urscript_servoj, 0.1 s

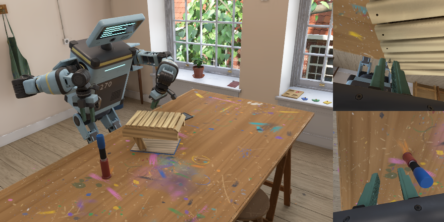R joints 144 77 -107 110 -80 98 -81, 424 -428 279, 0 0 -100, 91 41 0, 35. L joints 119 -1 -97 56 -58 102 60, 483 -24 214, -49 0 -87, 2 -100 -2, 13. Torso joints 421. Base. Camera 1550 -1178 868, -59 70 -40, 78 63 -6
servoj([2.5167, 1.3418, -1.8673, 1.9262, -1.3958, 1.7163, -1.4121]) # right
rq_move(174) # right
servoj([2.0770, -0.0205, -1.7008, 0.9775, -1.0112, 1.7766, 1.0466]) # left
rq_move(225) # left
set_torso([0.421])
set_base([0.000, 0.000, 0.0000])

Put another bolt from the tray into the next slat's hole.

servoj([2.5175, 1.3411, -1.8669, 1.9268, -1.3955, 1.7171, -1.4108]) # right
servoj([2.1300, 0.0050, -1.7197, 0.9705, -1.0594, 1.7620, 1.0644]) # left
